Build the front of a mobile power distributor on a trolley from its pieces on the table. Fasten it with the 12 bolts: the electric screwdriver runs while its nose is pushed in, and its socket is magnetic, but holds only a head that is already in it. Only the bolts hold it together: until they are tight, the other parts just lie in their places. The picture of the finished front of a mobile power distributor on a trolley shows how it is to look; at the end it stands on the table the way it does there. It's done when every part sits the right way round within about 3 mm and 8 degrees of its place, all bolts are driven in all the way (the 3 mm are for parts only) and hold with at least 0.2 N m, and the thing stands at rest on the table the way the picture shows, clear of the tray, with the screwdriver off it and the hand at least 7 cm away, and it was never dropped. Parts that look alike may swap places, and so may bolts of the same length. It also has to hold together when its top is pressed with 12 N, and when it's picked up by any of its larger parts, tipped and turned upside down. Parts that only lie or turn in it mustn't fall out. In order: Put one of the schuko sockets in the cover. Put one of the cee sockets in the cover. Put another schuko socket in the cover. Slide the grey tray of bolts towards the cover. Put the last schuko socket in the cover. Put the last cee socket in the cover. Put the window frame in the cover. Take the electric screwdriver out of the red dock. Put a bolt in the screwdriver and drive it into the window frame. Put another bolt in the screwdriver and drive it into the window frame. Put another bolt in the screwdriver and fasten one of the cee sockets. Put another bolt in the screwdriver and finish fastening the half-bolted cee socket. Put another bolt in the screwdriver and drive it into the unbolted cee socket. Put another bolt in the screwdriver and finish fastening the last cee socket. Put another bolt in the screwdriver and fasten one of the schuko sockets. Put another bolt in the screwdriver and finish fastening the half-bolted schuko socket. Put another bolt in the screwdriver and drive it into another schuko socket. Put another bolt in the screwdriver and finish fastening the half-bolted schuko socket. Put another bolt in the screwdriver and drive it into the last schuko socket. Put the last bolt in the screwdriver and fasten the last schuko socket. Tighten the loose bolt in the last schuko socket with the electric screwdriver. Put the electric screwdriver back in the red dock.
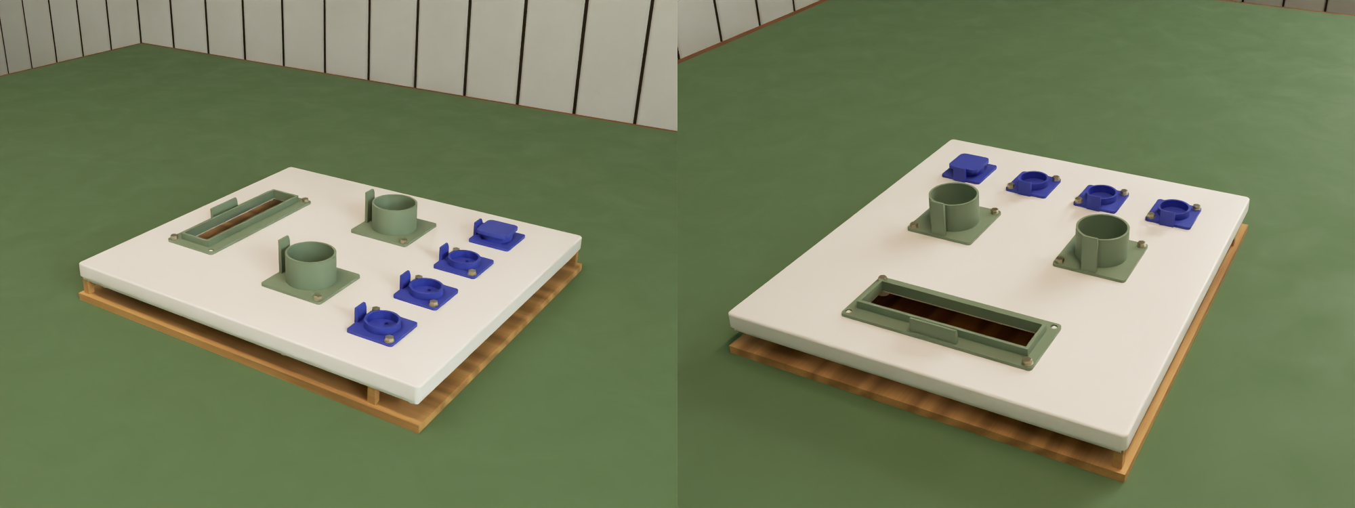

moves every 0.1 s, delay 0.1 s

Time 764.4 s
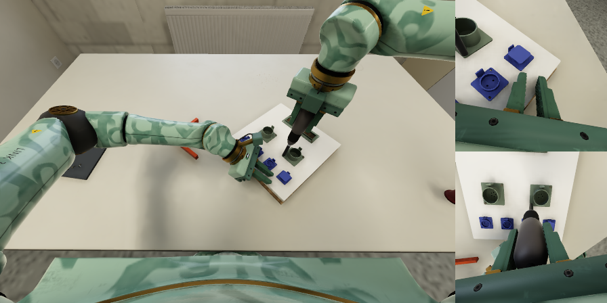C558 R544584322501600500581499442034e609521290 L528620300577557471465500406015e421562303 E500558

R500503500
R500504500 L499506500
hold
hold
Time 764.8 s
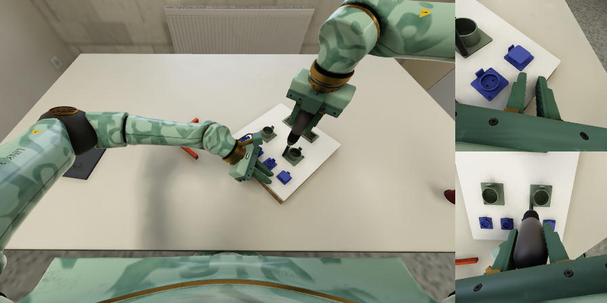C558 R543585322501600500581499442034e609521290 L528620300577556471465500406015e421562303 E500558

R500504500
L500505500
hold
R500504500
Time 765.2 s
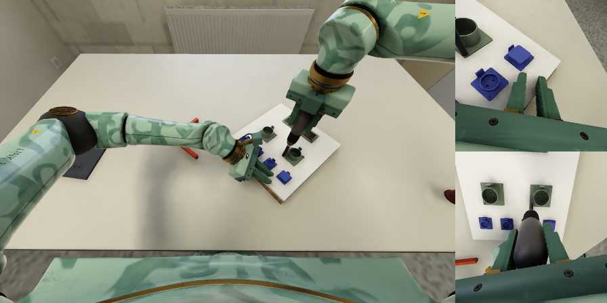C558 R543585322501600500581499442034e609521290 L528620300577556471465500406015e421562303 E500558

L499506500
hold
hold
R500504500
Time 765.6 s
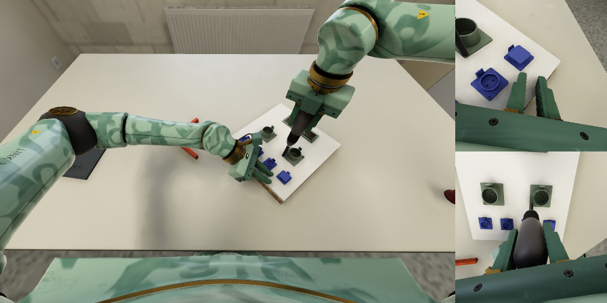C558 R543585322501600500581499442034e609521290 L528620300577556471465500406015e421562303 E500558

L500505500
R500504499
hold
hold
